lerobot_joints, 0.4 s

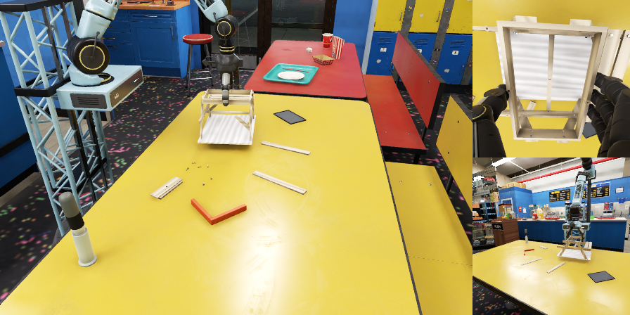R joints -41 27 -29 121 22 36 -96, 580 150 195, 0 0 -100, -4 100 0, 128, tips 0 -79 176, 30 72 178, 0 72 179, -30 72 178. Torso joints 510. Base. Camera 826 -1326 729, -12 86 -49, 99 14 -1
{"j1.pos": -40.7, "j2.pos": 27.0, "j3.pos": -29.3, "j4.pos": 121.4, "j5.pos": 21.6, "j6.pos": 36.4, "j7.pos": -95.6, "grip.pos": 84, "thumb_x.pos": 0.0, "thumb_y.pos": -79.2, "thumb_z.pos": 176.3, "index_x.pos": 30.3, "index_y.pos": 72.4, "index_z.pos": 178.3, "middle_x.pos": 0.0, "middle_y.pos": 72.5, "middle_z.pos": 178.5, "ring_x.pos": -30.3, "ring_y.pos": 72.4, "ring_z.pos": 178.1, "t1.pos": 510.1, "forward.pos": 0.0, "left.pos": 0.0, "turn_left.pos": 0.0}

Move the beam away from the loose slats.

{"j1.pos": -43.1, "j2.pos": 26.0, "j3.pos": -27.5, "j4.pos": 123.8, "j5.pos": 21.2, "j6.pos": 35.0, "j7.pos": -94.5, "grip.pos": 75, "thumb_x.pos": 0.0, "thumb_y.pos": -69.9, "thumb_z.pos": 178.4, "index_x.pos": 30.3, "index_y.pos": 67.3, "index_z.pos": 178.9, "middle_x.pos": 0.0, "middle_y.pos": 67.6, "middle_z.pos": 179.3, "ring_x.pos": -30.3, "ring_y.pos": 65.3, "ring_z.pos": 178.6, "t1.pos": 510.2, "forward.pos": 0.0, "left.pos": 0.1, "turn_left.pos": 0.0}
